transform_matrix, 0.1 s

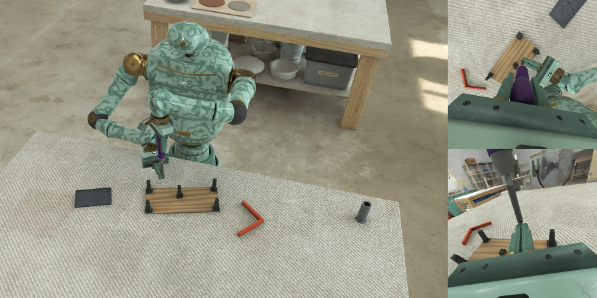R 500 1 131, 82 56 -13, 57 -82 0, 2. L 510 6 299, 0 0 -100, -70 -71 0, 35. Base. Camera 1794 445 1441, -76 -12 -65, -21 98 7
right matrix: 0.110 0.568 0.815 0.500 0.076 -0.823 0.563 0.001 0.991 0.000 -0.134 0.131; gripper: 0.002
left matrix: 0.711 -0.703 0.000 0.510 -0.703 -0.711 -0.002 0.006 0.001 0.001 -1.000 0.299; gripper: 0.035
base: 0.000 0.000 0.000

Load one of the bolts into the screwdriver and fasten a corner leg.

right matrix: 0.170 0.569 0.805 0.499 0.121 -0.823 0.556 0.001 0.978 0.003 -0.208 0.133; gripper: 0.000
left matrix: 0.936 -0.353 0.000 0.511 -0.353 -0.936 -0.001 0.006 0.000 0.001 -1.000 0.299; gripper: 0.025
